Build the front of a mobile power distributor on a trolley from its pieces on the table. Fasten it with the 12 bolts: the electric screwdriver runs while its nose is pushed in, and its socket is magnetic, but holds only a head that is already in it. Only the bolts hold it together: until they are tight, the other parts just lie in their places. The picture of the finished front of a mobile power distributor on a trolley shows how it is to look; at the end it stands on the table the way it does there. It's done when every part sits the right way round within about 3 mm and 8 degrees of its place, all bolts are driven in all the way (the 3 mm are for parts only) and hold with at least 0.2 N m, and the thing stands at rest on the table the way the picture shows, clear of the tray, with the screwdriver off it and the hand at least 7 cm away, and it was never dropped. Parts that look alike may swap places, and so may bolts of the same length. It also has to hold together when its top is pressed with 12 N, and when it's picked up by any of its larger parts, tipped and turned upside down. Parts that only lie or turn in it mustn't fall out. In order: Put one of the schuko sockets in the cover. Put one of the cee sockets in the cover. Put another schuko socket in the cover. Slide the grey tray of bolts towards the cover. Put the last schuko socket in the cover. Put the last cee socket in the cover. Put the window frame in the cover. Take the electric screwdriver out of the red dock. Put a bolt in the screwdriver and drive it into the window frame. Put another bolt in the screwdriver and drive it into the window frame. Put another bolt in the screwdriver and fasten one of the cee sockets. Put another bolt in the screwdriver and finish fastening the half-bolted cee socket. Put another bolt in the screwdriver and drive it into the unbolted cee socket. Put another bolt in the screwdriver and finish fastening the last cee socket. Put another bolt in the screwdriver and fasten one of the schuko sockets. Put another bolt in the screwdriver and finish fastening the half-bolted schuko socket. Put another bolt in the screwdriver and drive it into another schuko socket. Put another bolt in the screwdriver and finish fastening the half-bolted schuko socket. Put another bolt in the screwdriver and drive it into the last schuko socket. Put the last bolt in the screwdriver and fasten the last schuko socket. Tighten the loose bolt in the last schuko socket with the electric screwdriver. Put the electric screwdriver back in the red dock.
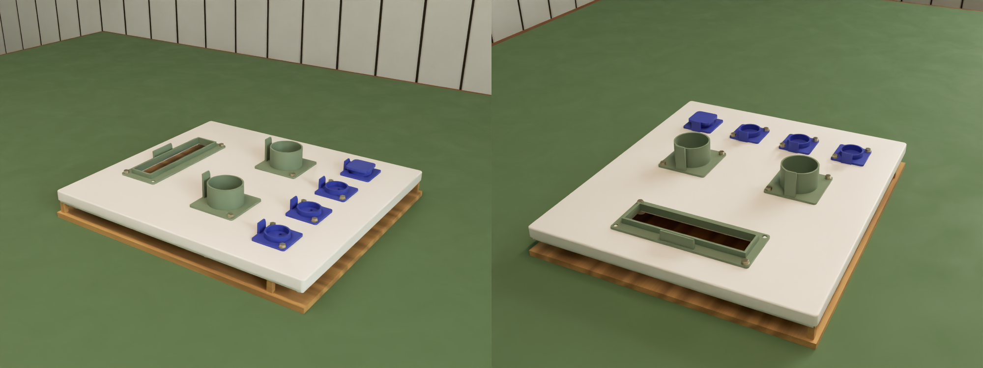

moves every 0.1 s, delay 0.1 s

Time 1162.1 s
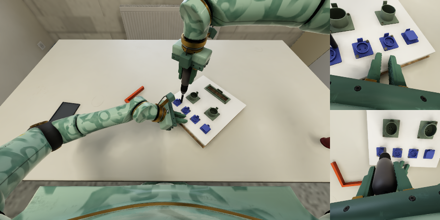C558 R517585337501600501581500442034e581516304 L519621312581556514516500401015e408586283 E500558

R500499500
R500498500
R500497499
R500496499
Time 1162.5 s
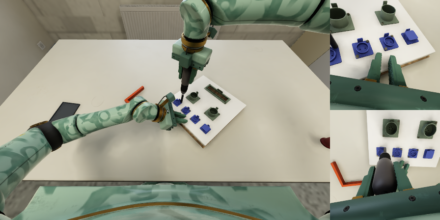C558 R517584337501600500581500442034e581516304 L519621312581556514516500401015e408586283 E500558

hold
hold
hold
hold
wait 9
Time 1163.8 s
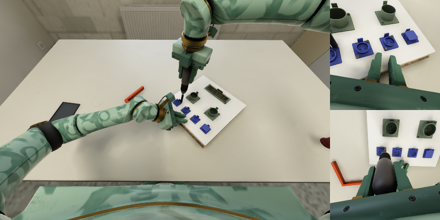C558 R517584337500600500581500442034e581516304 L519621312581556514516500401015e408586283 E500558

hold
hold
hold
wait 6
R500499500
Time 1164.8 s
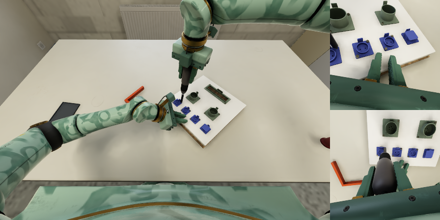C558 R517584337500600500581500442034e581516304 L519621312581556514516500401015e408586283 E500558

R500500500499500500500
R500501499
R500502499
R500502500
